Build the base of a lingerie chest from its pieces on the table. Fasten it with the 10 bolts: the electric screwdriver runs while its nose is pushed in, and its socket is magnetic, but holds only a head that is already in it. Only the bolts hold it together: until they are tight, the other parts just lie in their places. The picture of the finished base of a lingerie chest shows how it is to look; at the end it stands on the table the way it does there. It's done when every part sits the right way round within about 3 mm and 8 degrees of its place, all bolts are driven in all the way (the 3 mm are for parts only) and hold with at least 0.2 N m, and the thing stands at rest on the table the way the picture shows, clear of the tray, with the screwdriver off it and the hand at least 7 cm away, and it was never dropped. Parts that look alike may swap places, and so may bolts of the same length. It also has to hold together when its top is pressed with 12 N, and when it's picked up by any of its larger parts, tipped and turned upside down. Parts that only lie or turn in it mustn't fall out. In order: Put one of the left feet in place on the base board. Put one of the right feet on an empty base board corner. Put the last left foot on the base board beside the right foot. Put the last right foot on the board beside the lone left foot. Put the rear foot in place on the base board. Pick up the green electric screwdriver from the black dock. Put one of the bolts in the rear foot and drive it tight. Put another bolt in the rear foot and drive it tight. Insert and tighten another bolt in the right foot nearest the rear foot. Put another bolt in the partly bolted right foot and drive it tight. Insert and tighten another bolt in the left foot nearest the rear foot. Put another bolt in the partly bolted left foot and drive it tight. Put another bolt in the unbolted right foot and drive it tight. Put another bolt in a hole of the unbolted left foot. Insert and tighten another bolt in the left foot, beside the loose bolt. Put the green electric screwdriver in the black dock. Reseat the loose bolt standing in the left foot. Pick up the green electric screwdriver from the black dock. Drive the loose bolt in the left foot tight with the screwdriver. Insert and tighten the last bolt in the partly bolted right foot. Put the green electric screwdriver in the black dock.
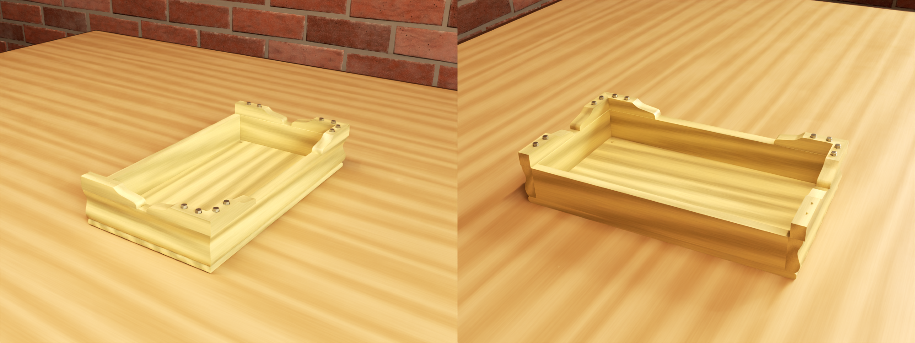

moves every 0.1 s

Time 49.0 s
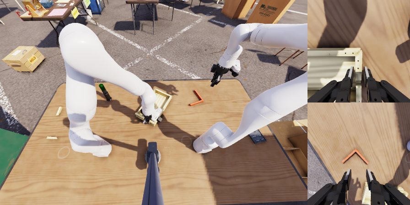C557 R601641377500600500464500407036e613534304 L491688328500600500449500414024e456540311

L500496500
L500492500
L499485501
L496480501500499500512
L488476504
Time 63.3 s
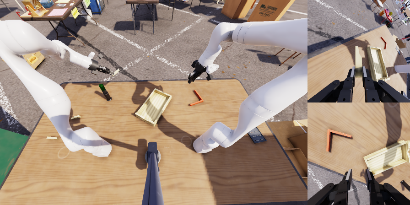C557 R565638380482598504420488441032e602531307 L420646406572568515564444448015e391545336

R458497503497522509500 L547495482491494492500e518491492
R458496503497521509500 L546498480491494492500
R459497503496520509500 L545500478491495492500
R459496503496520509500 L546502477491495492500
R459496503495521509500 L545502477491495493500
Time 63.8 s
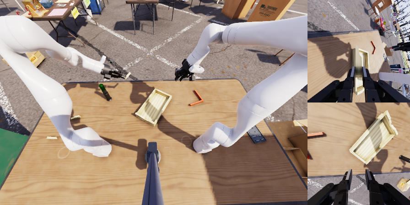C557 R540636382468594508407470481032e597531310 L448644395580558513559426467015e399541332

R459496503494520509500 L546503477491495493500
R459496503494520510500 L546504478491495493500
R459498503494520510500 L546505479491496493500
R458499503493520510500 L544505481493497495500
R459501504493519510500e495504515 L540507485496498497500
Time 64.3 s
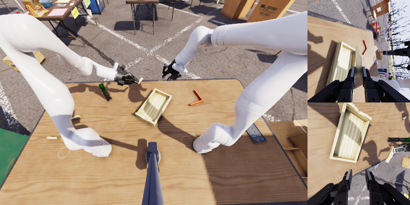C557 R518635383456589511413455520032e592531314 L472646383586550510551416484015e404540332

R460503505494516509500 L533508490498499498500
R462505505495511506500 L525509495
R468508505497507504500 L518508498
R477511504 L512506501
R486512502 L506504502
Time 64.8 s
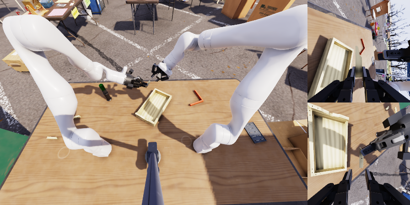C557 R501639386450585513424449539032e588534324 L484650381587549510550414486015e408542336

R492510502 L503502501
R495507501
R498504500 L501500500
R499502500
hold
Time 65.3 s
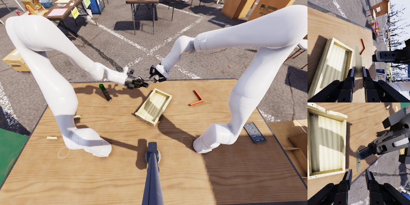C557 R498642386450585513424449539032e586535327 L485651381587549510550414486015e409542337

R500500500
hold
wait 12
R499502500
R497505501500501500500
R494510501
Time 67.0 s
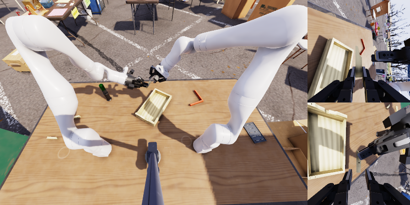C557 R498642387449585513424449539032e586535328 L485651381587549510550414486015e409542337

R492514502
R492515502
R493512502500501500500
R494509501 L500500500500499500500
R496507502
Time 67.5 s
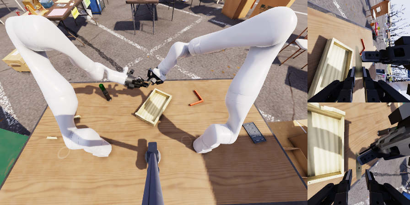C557 R494649388450585514424449540032e583538333 L485651381587549510550414486015e409542336

R497505501500500500500
R498503501
R499502500
hold
R500501500
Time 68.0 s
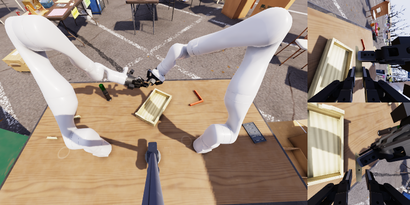C557 R493651388450585514424449540032e582538334 L485651381587549511550414486015e409542336

R500501500500500500468
hold
hold
hold
R500500500
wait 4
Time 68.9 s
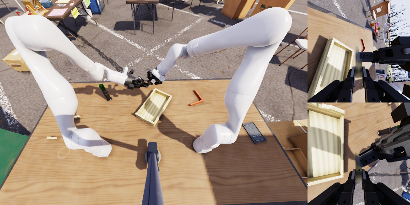C557 R493651388450585514424449540013e582538335 L485651381587549511550414486015e409542336

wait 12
L500500500500500500518
hold
hold
L500500500
L499499500
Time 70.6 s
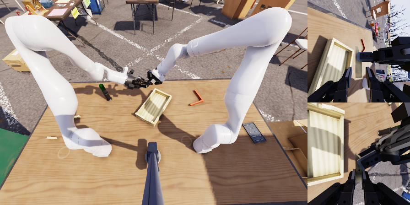C557 R493651388450585514424449540013e582538335 L485651381587549511550414486033e409542336

L496498500
L492496499
L487493498
R500499500 L482490497500500501506
R502496500 L474488497500500504500
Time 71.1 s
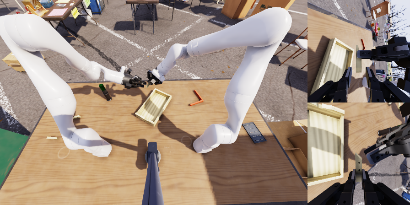C557 R493651388450585513424449540013e582538335 L480648380586549511550415486033e407540333

R505493499 L467488496499501508500
R511491499501498499500 L461490495498501513500
R515493499502495497500 L458492495497500517497
R517501501504490495500 L456494495497500520500
R518511502506484491500 L455496495497501521500
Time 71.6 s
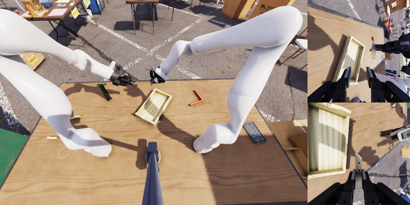C557 R498648388452587513419451532013e585537331 L460643377572568509569429489036e409532315

R521517503508479489500 L454497495497501521500
R521518503509475487500 L454498495497501521500
R523520503508474486500 L454498495498500521500
R522520503507473486500e499509517 L455499494497500521500
R522519503506473487500 L455498495497501521500
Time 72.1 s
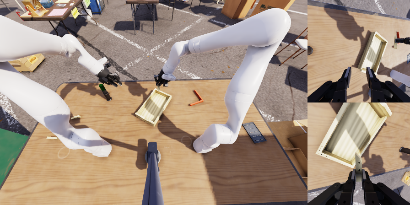C557 R510658389468594508406469487013e585540338 L436642374543590506590457492036e412529304

R522519503505473488500 L455498495497501521500
R521519503504472488500 L454498495497500521500
R521519503504472488500 L455498495497500520500
R522519503503472488500 L460498496498501518500
R521519503501472489500 L467498497498501515500
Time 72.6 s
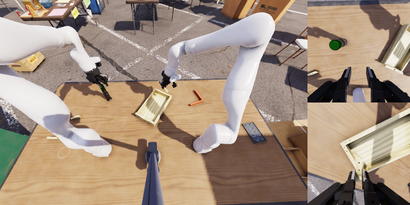C557 R522668391486599503421491439013e584546347 L412641372511599501599489492036e414528300

R518518503500475490500 L473500497499500511500
R514518502500479491500 L479500498499500506500
R510518500500483493500 L486500499499500503500
R507519500499488495500 L490500500500500502500
R503518500499494497500 L495500500
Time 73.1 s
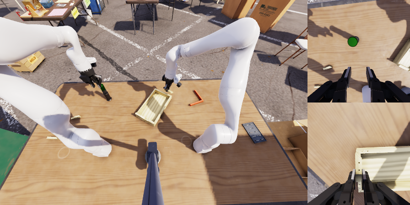C557 R529678392500600500447499415013e582553355 L402641371500600500600500492036e414528300

R501516500500498499500 L497500499
R501513499
R501510499
R500506500
R499504500
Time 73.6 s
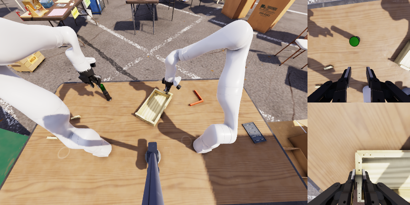C557 R529684392501600500449500414013e580555358 L401641371500600500600500493036e414528300

R499503500
R500503500
hold
R500501500
hold
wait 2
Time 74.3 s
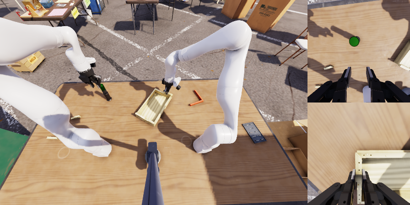C557 R529685392500600500449500414013e580556359 L401641371500600500600500492036e414528300

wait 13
R500501500
hold
R499502500
hold
R499502500
hold
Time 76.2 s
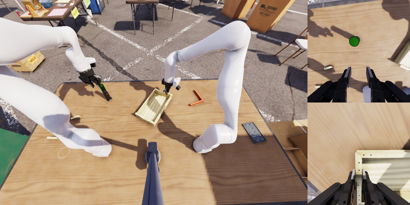C557 R528686392500600500449500414013e579556359 L401641371500600500600500492036e414528300

hold
hold
R501501500
hold
R500502500
R499502500
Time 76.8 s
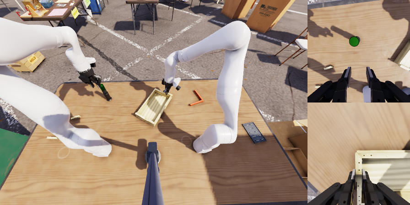C557 R529687392500600500449500414013e579556359 L401641371500600500600500492036e414528300

R500503500
R500502500
hold
R500502500
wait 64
R500502500500500500514
R500502500500500500511
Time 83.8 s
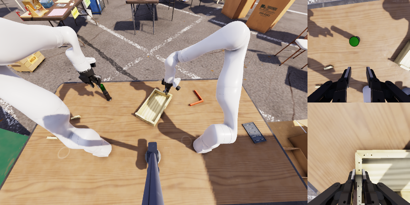C557 R528687392500600500449500414013e579556360 L401641371500600500600500492036e414528300

hold
hold
hold
hold
R500499500
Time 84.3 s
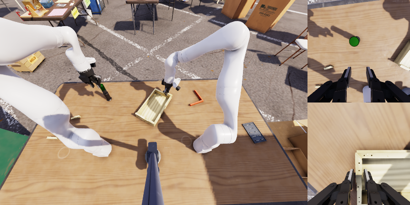C557 R528688392500600500449500414024e579557360 L401641371500600500600500492036e414528300

R500496500e504500500 L497501499
R500492500 L494503498500501500500
R501486500 L489506495500502500500
R502479499500500500512 L486509493500504500500
R510473499 L481511491500508500500
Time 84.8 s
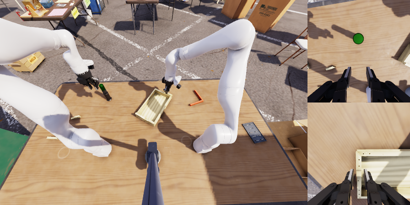C557 R529680391500600500449500414025e581554357 L396644368500600500599500488036e413528300

R521471496 L478513490500512500500
R532470494 L475515488500516500500
R539470492 L473515487500518500500e489501502
R544473491 L471515486500519500500
R546476490 L471516485500519500500e483501500
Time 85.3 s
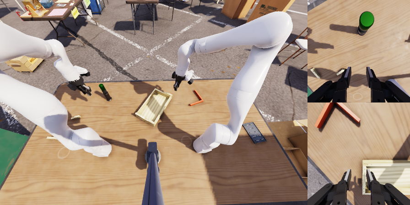C557 R548665388500600501449501414036e594544342 L382652362500600500591500458036e408529301

R548478490 L471516486500519500500e480502500
R549478490 L471516486500520500500e479502500
R550479490 L470516486500520500500e478503499
R549479490499500500500 L469516485500520500500e475503498
R550478490 L469517485500520500500e473504497
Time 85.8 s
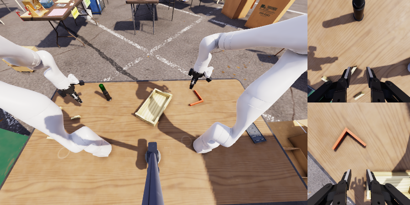C557 R573653382500600500449500414036e605536323 L367661354500600499569499428036e397530302

R551477491 L469518485501520500500e471506496
R548478492 L469518486500521500500e468507495
R542481493 L469517487500521501500
R534484494 L469517487501520501500
R528488495e506499487 L469519485500520500500
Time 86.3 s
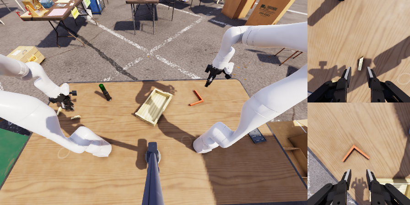C557 R595643378500600500449500414036e609533307 L350670347500600500538500407036e381534300

R521492496 L470519486500519500500
R514495498 L473518488500516501500
R508496498 L477517489500511501500
R505498498 L482516491500507500500
L487514494
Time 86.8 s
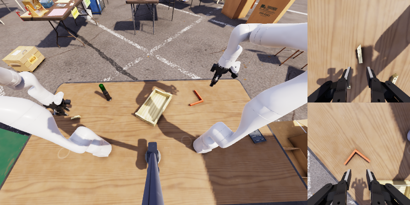C557 R601641377500600500449500414036e610533304 L339679342501600500517500401036e368539299

R501500500 L494511497
L498507499500500501500
L500504500
L500502500
hold
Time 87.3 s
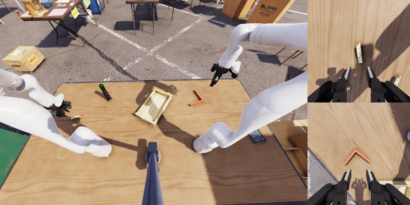C557 R601641377500600500449500414036e610533304 L337682341500600500516500401036e365541300

hold
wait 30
L501501500
L502504501500499500500
L505508501
L508513500499497500500
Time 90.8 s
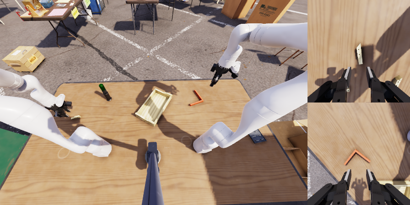C557 R601641377500600500449500414036e610533304 L337683341500600500517500401036e365541302

L510518500499495500500
L510521501500494500500
L510521502500495500500
L507518502500496501500
L505516501500497501500
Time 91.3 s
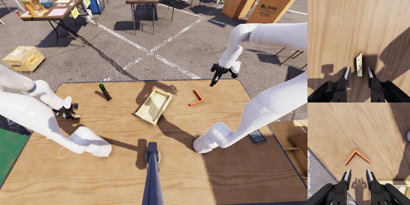C557 R601641377500600500449500414036e610533304 L342693342500600499525499403036e362545310

L502512500
L502509500
L500506499
L499504500
L500503500
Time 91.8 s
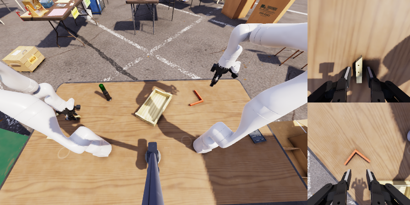C557 R601641377500600500449500414036e610533304 L343699342499600499527499404036e360547313

L501502500
hold
L500501500
L499501500500500500464
hold
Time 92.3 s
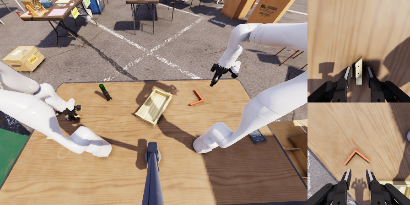C557 R601641377500600500449500414036e610533304 L343699342499600499527499404036e360548313

hold
hold
hold
hold
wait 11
L500499500
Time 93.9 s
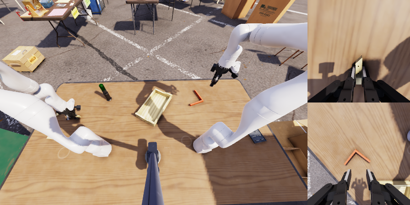C557 R601641377500600500449500414036e610533304 L343700342499600499527499404013e360548313

L500496500
L501492500
L501486500
L503480501
L510476503500499499500
